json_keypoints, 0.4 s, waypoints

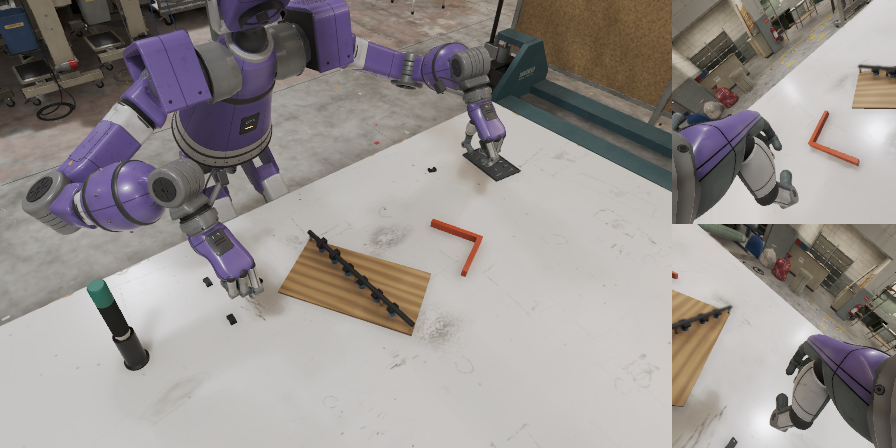R 478 -271 925, 0 0 -100, 99 17 0, 19, tips 16 23 106, 17 70 107, 6 43 74, -10 40 66. L 481 370 932, 0 0 -100, -99 17 0, 20, tips 16 -23 106, 17 -71 107, 6 -44 74, -10 -41 66. Base. Camera 1003 -459 1596, -57 44 -69, 61 80 1
{"right": {"points": [478.5, -271.0, 1045.5, 459.0, -274.7, 925.6, 497.0, -268.2, 925.4], "thumb": [16.4, 23.3, 106.0], "index": [16.9, 70.4, 107.2], "middle": [6.5, 43.3, 73.8], "ring": [-10.3, 40.3, 65.7]}, "left": {"points": [480.8, 370.3, 1052.1, 461.0, 373.9, 932.1, 500.3, 367.0, 932.0], "thumb": [16.4, -22.6, 105.9], "index": [16.7, -71.4, 107.4], "middle": [6.2, -43.6, 74.4], "ring": [-9.8, -40.6, 65.5]}, "base": [0.0, 0.0, 0.000]}

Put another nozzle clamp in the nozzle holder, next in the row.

{"right": {"points": [414.1, -289.8, 901.5, 394.5, -289.0, 781.5, 433.2, -291.4, 781.4], "index": [16.7, 70.5, 107.3], "middle": [6.5, 43.4, 73.6], "ring": [-10.3, 40.3, 65.8]}, "left": {"points": [480.7, 370.3, 1052.1, 460.9, 373.8, 932.1, 500.2, 367.0, 932.1], "index": [16.6, -70.7, 107.3], "middle": [6.2, -43.6, 74.5], "ring": [-9.8, -40.6, 65.6]}}
